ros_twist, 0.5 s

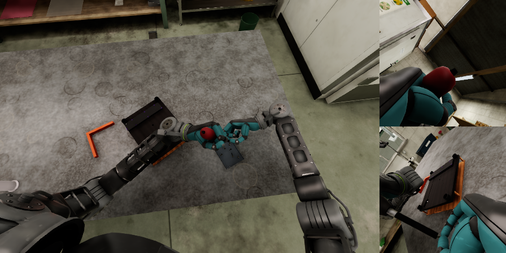R 426 -52 128, -96 17 -22, 24 91 -34, 0, tips 18 40 106, 19 54 107, 7 45 63, -10 43 55. L 339 -28 293, -56 -80 22, -76 39 -52, 0, tips 35 -61 104, 20 -36 71, 6 -35 70, -9 -32 64. Base. Camera 211 22 738, 33 14 -93, 40 -92 0

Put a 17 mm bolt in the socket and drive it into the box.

right_twist: {linear: {x: 0.000, y: 0.000, z: 0.000}, angular: {x: 0.00, y: 0.00, z: 0.00}}
right_gripper: {position: 0.006}
right_thumb: {thumb_x: -0.002, thumb_y: -0.016, thumb_z: 0.002}
right_index: {index_x: -0.001, index_y: 0.017, index_z: 0.000}
right_middle: {middle_x: 0.000, middle_y: -0.005, middle_z: 0.015}
right_ring: {ring_x: 0.000, ring_y: -0.003, ring_z: 0.016}
left_twist: {linear: {x: 0.000, y: 0.000, z: 0.000}, angular: {x: 0.00, y: 0.00, z: 0.00}}
left_gripper: {position: 0.000}
left_thumb: {thumb_x: 0.000, thumb_y: 0.000, thumb_z: 0.000}
left_index: {index_x: 0.000, index_y: 0.000, index_z: 0.000}
left_middle: {middle_x: 0.000, middle_y: 0.000, middle_z: 0.000}
left_ring: {ring_x: -0.002, ring_y: 0.000, ring_z: -0.004}
cmd_vel: {linear: {x: 0.000, y: 0.000}, angular: {z: 0.000}}
